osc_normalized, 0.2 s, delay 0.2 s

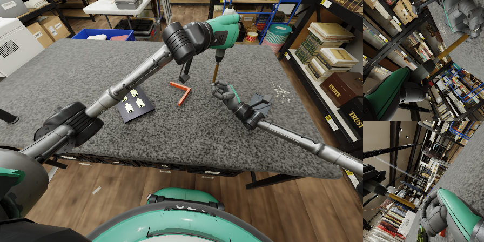R 553 -62 153, 3 97 25, 100 -4 2, 0, tips 19 41 106, 19 53 107, 7 45 63, -10 43 56, -22 42 51. L 611 -69 338, 100 -7 -5, 7 99 10, 0, tips 34 -64 103, 20 -40 66, 5 -38 66, -10 -34 62, -22 -33 59. Base. Camera 137 8 509, 55 7 -83, 10 -99 -1

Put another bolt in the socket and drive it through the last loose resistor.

[0.000, 0.000, 0.000, 0.000, 0.000, 0.000, 0.99, 0.000, 0.000, 0.000, 0.000, 0.000, 0.000, 0.000, 0.000, 0.000, 0.000, 0.000, 0.000, 0.000, 0.000, 0.000, 0.000, 0.000, 0.000, 0.000, 0.000, 0.000, 1.00, 0.000, 0.000, 0.000, 0.000, 0.000, 0.000, 0.000, 0.000, 0.000, 0.000, 0.000, 0.000, 0.000, 0.000, 0.000, 0.000, 0.000, 0.000]
